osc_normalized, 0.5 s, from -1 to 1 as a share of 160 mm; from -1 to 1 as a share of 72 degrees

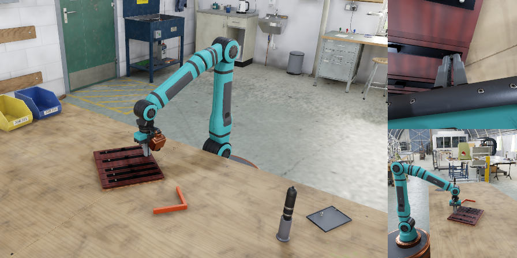R 555 -126 38, -3 0 -100, -98 22 3, 6. Base. Camera 1670 808 858, -77 -47 -43, -54 84 5

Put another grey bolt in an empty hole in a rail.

[-0.020, -0.007, 0.001, 0.004, 0.005, 0.410, 0.88, 0.000, 0.000, 0.000]
